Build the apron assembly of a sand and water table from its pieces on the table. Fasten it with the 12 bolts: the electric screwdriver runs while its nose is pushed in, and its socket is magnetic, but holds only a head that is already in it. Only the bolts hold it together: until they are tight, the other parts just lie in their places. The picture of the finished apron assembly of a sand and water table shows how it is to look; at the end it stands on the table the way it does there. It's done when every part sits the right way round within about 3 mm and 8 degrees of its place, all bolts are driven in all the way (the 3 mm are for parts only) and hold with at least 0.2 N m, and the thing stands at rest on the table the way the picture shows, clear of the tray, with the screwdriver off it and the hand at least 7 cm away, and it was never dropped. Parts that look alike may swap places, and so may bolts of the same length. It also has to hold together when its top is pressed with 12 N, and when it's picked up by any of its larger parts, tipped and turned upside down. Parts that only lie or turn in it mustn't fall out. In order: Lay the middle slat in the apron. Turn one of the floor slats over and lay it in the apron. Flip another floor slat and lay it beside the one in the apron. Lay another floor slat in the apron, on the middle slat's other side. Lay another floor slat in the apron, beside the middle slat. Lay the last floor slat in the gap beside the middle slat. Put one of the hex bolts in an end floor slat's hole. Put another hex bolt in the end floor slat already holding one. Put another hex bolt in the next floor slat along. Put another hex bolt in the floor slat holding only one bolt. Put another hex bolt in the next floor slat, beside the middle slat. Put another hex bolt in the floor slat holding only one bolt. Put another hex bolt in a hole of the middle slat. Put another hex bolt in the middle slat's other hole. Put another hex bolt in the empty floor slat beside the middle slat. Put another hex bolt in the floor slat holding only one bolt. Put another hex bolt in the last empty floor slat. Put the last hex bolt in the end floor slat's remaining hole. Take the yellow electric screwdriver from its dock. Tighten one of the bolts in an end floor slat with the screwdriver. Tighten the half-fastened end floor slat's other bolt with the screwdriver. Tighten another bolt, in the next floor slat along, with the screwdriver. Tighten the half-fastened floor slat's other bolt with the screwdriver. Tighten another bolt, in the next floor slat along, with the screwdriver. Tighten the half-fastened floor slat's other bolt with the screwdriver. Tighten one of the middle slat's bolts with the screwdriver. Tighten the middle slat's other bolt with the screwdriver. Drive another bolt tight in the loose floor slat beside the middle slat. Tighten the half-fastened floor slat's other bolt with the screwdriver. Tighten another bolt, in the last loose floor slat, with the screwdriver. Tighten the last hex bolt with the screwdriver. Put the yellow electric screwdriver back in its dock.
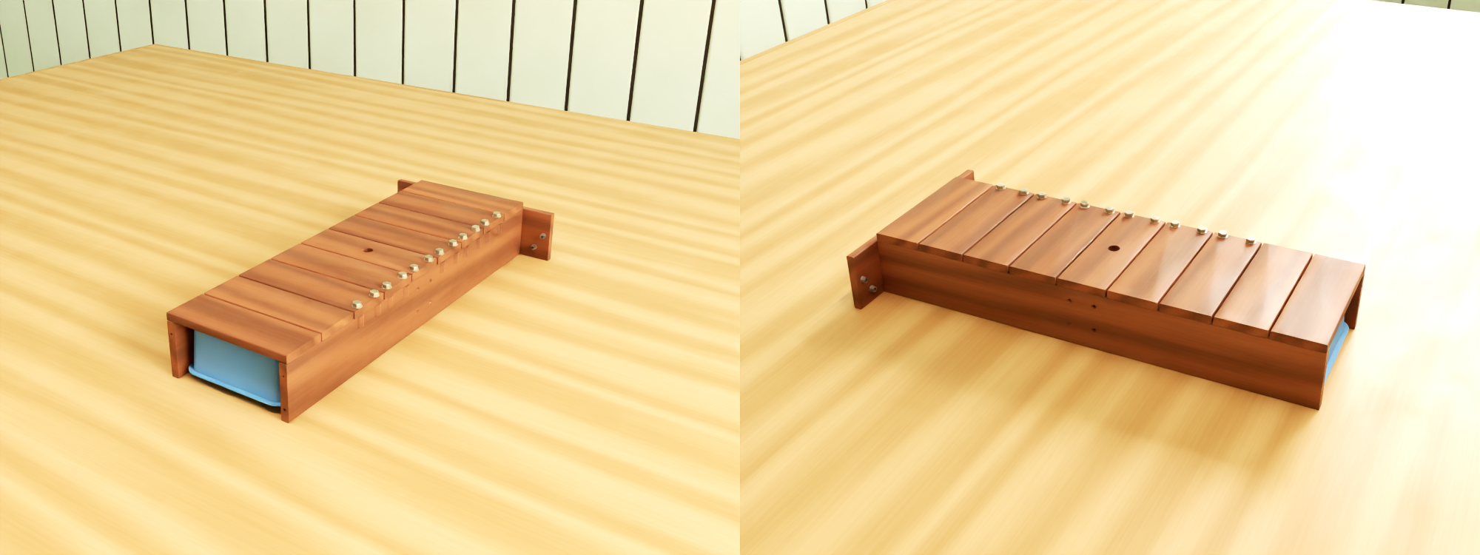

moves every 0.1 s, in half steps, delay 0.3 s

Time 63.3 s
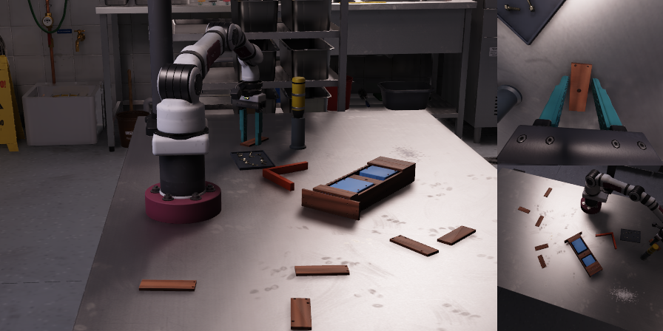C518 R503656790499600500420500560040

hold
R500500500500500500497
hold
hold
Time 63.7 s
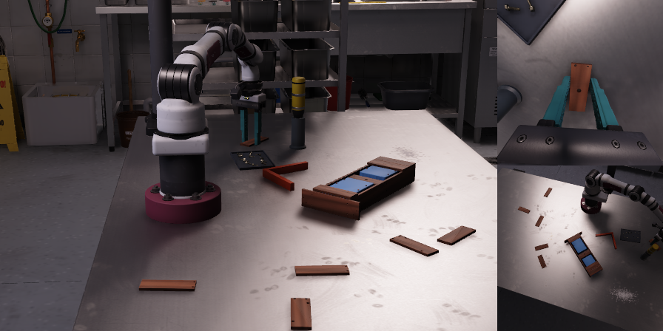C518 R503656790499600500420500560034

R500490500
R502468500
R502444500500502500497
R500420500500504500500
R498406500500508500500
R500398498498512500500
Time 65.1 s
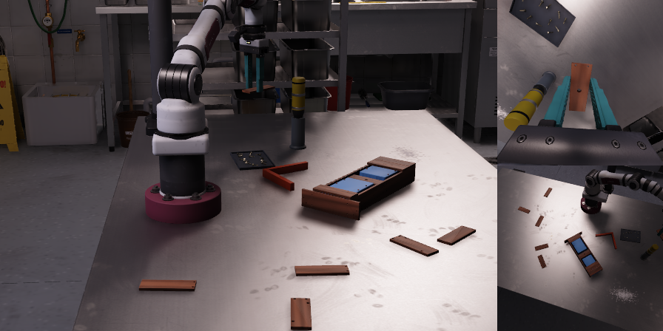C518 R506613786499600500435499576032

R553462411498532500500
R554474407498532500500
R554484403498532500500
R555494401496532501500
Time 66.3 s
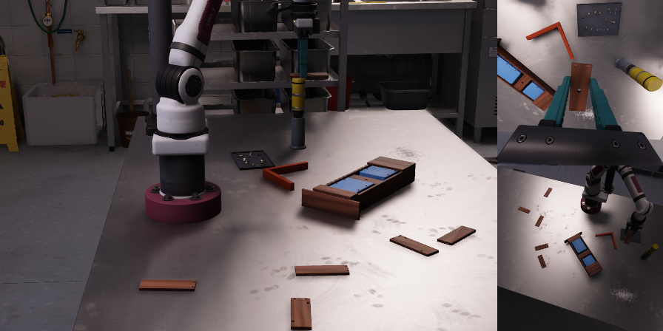C518 R536596733499600502498498600032

R555516409496532499500
R552524407498532498500
R550534408498532498500
R549548412498532498500
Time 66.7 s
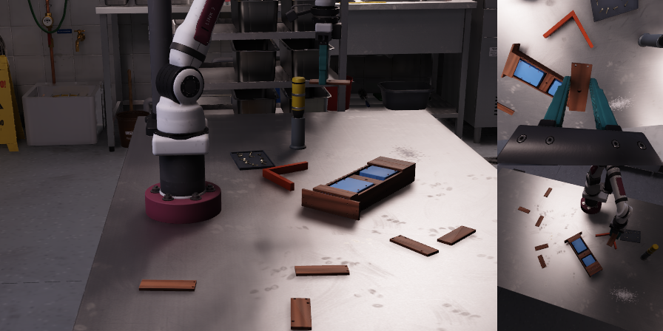C518 R548597714499600502520499598032

R543564424498532500500
R537578433498530500500
R529590445498526498500
R524596458498522498500
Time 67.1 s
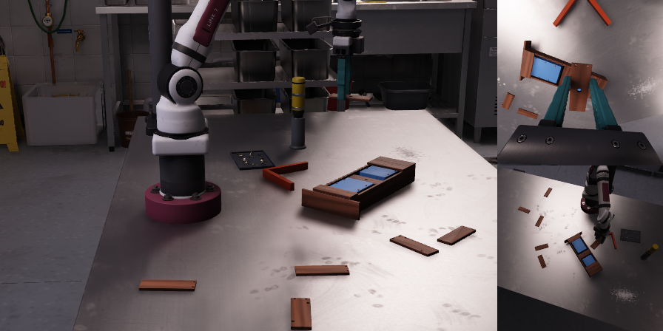C518 R558603697499600501541499591032

R519600472500518498500
R514600481500514498500
R510592488
R505578495500504498500
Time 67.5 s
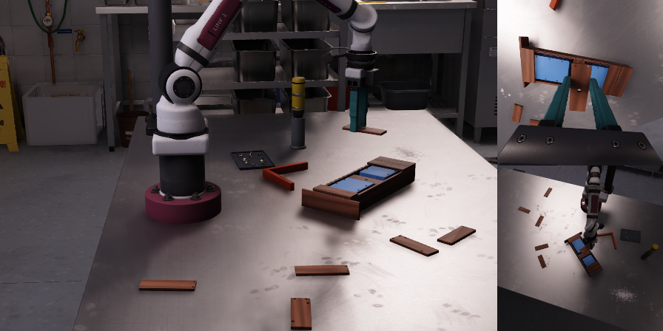C518 R564621685499600501557500582032

R502562500
R500542502500502498500
R500526502
hold
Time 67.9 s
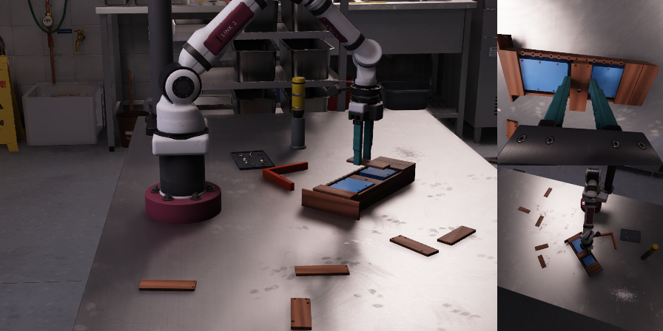C518 R567639683499600501562500578032

hold
hold
hold
hold
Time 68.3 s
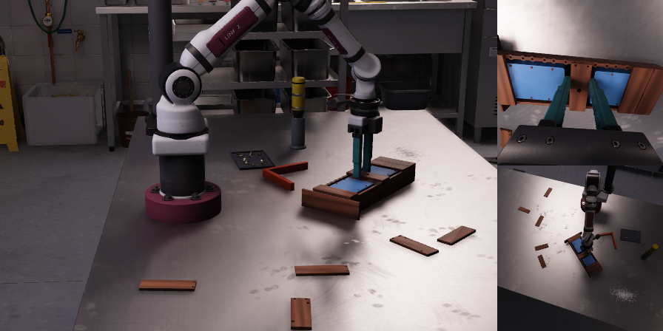C518 R567645683500600501563500578032

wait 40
R498500500
R496502499
R496502499
hold
hold
R500500500
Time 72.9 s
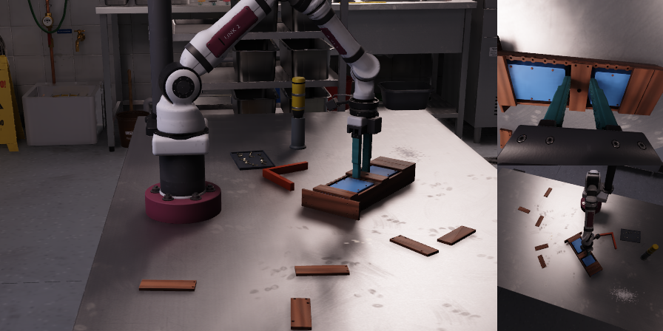C518 R566645683500600501563500578032

R498502500
hold
hold
hold
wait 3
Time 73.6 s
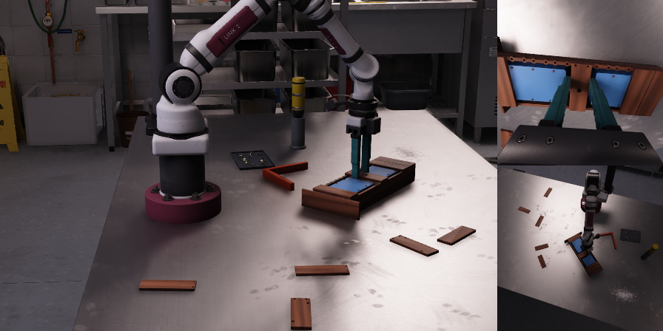C518 R566646683500600501563500578032

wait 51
R500502500500500500505
hold
hold
hold
R502500500500500500509
R503486495
R503472485
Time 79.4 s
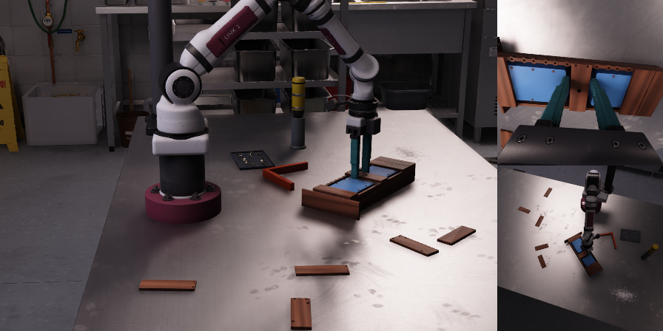C518 R566646683500600501563500578037

R506468460497502496500
R511474432495504495500
R512482410490506492500
R512490398485508487500
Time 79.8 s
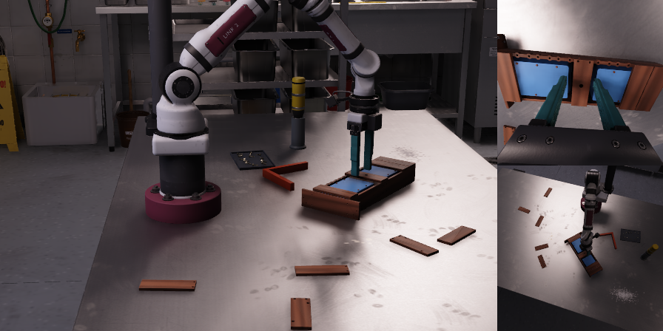C518 R566642681500600501563499577046

R512494391480512484500
R514498391480512484500
R517502392480512484500
R516506390480512484500
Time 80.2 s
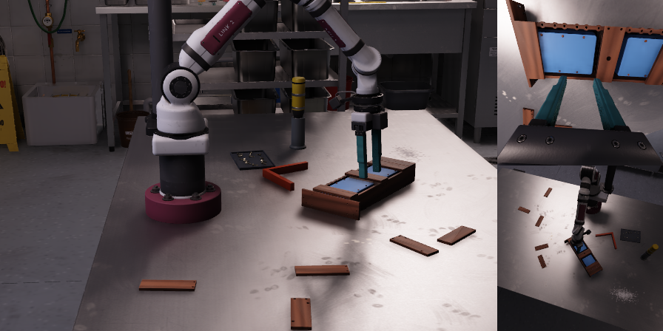C518 R569639662508600494567500574046

R516506390478512484500
R514506391478510484500
R512510391480510482500
R513516393480512482500
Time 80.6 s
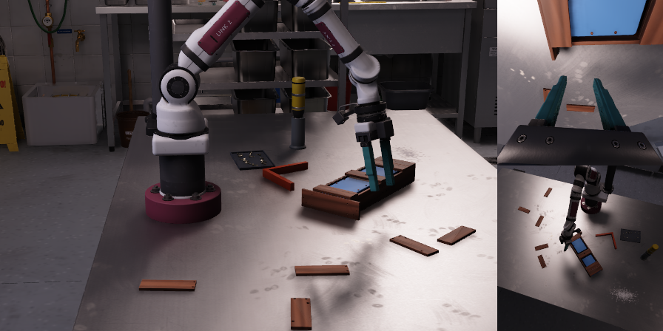C518 R572640640518596481573500569046

R512526400483510485500
R514536407485508487500
R510544431490506492500
R508548458495504495500
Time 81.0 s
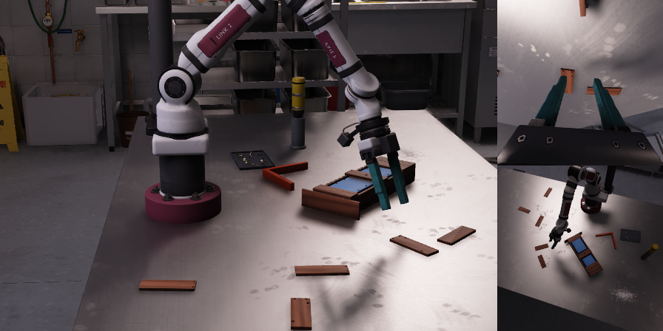C518 R575643618527590467578500563046

R504542481
R503530495
R502516500
hold
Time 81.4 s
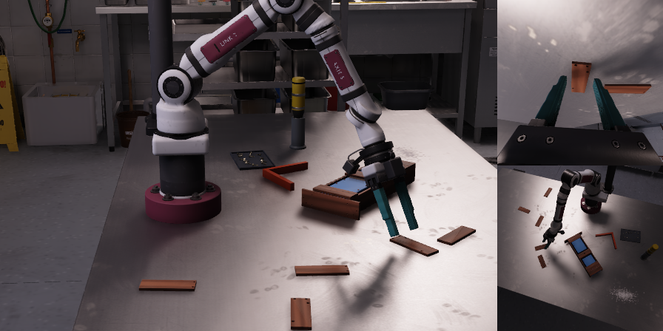C518 R577652606530587462580499560046

hold
hold
hold
hold
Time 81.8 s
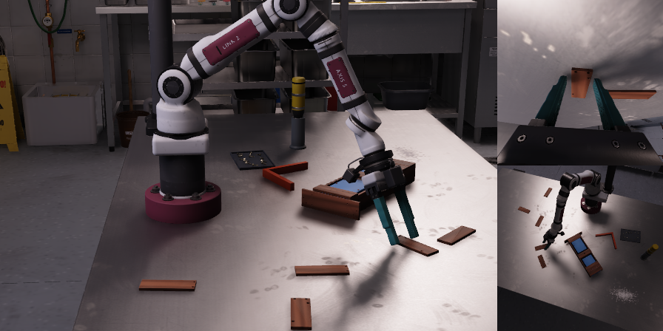C518 R577655606530587461580499560046

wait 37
R502502502
R502502502500500500497
hold
hold
R500500500500500500497
hold
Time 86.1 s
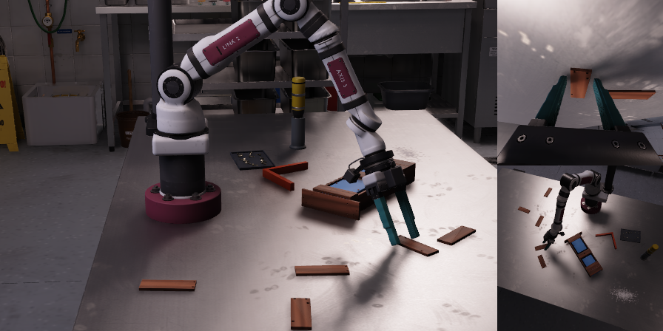C518 R578655606530587461580499560044

R500500500500500500497
hold
R500500500500500500497
hold
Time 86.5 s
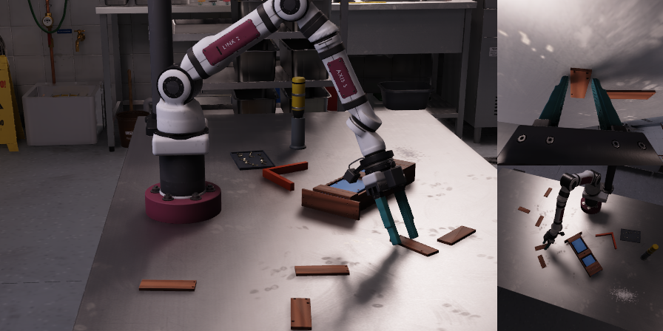C518 R578655606530587461580499560037

R500500500500500500497
hold
R500500500500500500497
hold
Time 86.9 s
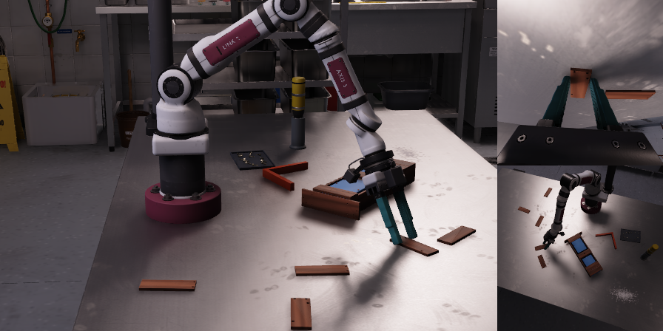C518 R578655606530587461580499560033

hold
R500494500498498502500
R498478500496496503500
R500464500492490510500
R500458502484480522500
R501460506477468535500
R498466509471456549500
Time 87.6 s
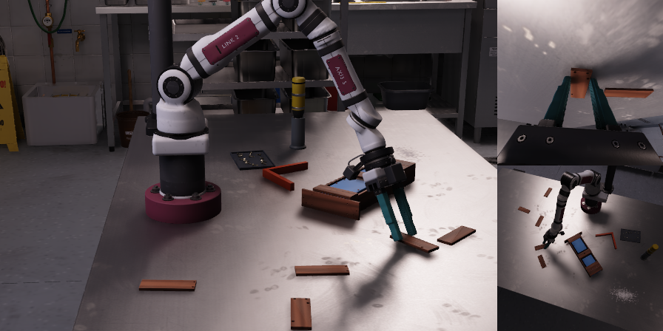C518 R578652606530587460579501562032

R498468511469450557500
R495470513470448561500
R493470518474450563500
R494470522477452566500
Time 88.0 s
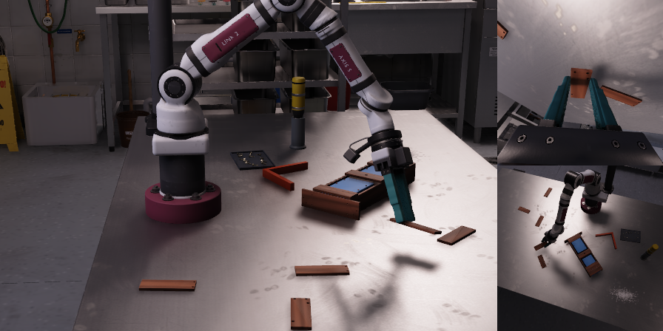C518 R577644607517586451556532576032

R495474524479452568500
R493480526484454571500
R494484528488456572500
R492488532491458573500
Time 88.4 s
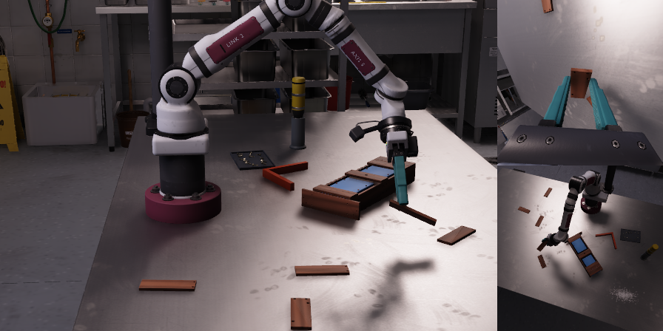C518 R576637611499579439507561579032

R492490532495460575500
R492492532498462578500
R491496535502464577500
R491498535505468574500
